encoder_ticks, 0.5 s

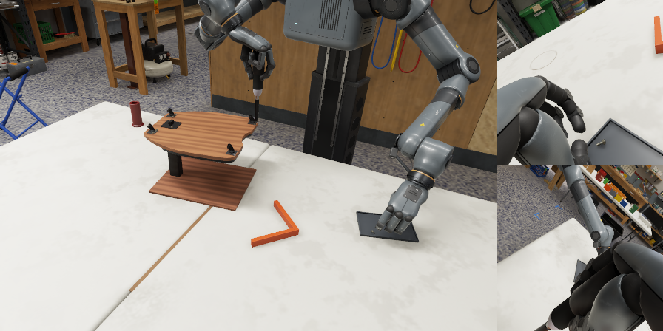R joints 44 31 -31 115 91 -92 -39, 442 19 1093, -3 8 -100, -39 92 9, 19, tips 10 29 123, 25 65 124, 6 63 124, -14 43 57. L joints -21 47 -3 99 49 -31 15, 448 462 794, 10 -21 -97, -98 -18 -7, 0, tips 17 -34 107, 25 -58 108, 6 -44 75, -13 -41 66. Torso joints 741. Base. Camera 1198 638 1406, -64 -55 -54, -66 75 2
2543,2406,1698,3357,3086,1000,1608,19,10,29,123,25,65,124,6,63,124,-14,43,57,1807,2588,2008,3170,2601,1699,2214,0,17,-34,107,25,-58,108,6,-44,75,-13,-41,66,741,0,0,2048

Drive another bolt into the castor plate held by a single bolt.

2538,2411,1689,3354,3083,1009,1599,4,19,63,109,24,51,119,6,45,114,-13,43,57,1809,2588,2008,3169,2601,1699,2214,0,17,-34,107,25,-58,108,6,-44,74,-13,-41,66,741,0,0,2048
